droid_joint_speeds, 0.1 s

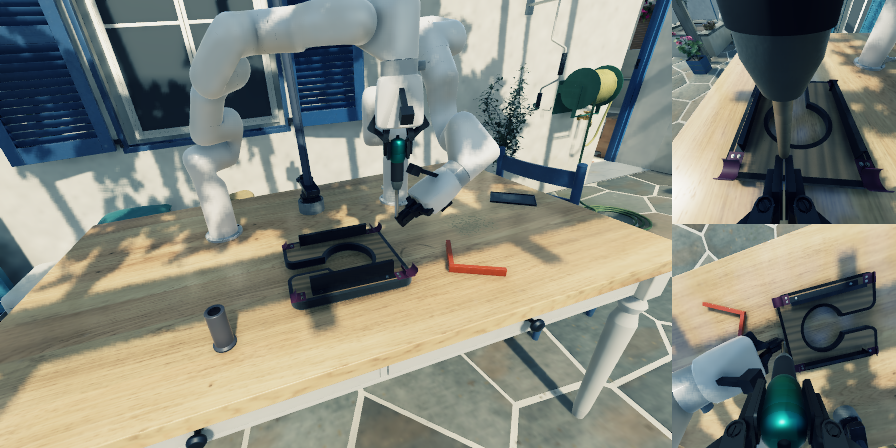R joints 41 29 15 64 -8 88 72, 445 139 314, 0 -1 -100, -30 -95 1, 36. L joints 25 6 -28 141 71 67 -143, 443 165 132, 1 -84 -54, -100 -1 -1, 2. Camera 1072 -184 487, -86 22 -46, 29 95 -8

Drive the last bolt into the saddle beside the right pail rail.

[0.00, 0.00, 0.00, 0.00, 0.00, 0.00, 0.00, 1.00, 0.00, 0.00, 0.00, -0.01, -0.01, 0.00, 0.01, 1.00]
